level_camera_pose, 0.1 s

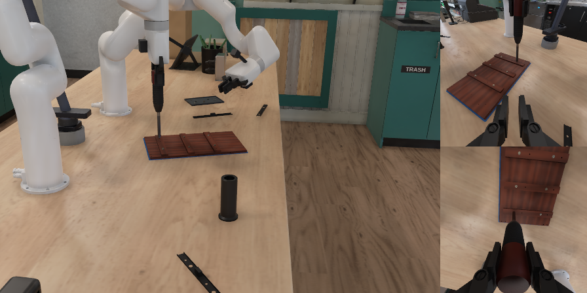R -190 368 1524, 0 100 0, 32 0 -95, 34. L 31 446 1723, -66 35 -66, -71 0 70, 14. Camera 593, 1 37 93, 100 -2 0
R452592631500600500532500405034 L508612681434535434429500570014

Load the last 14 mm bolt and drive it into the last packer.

R452593631500600500532500405000 L508612681434535434429500571014
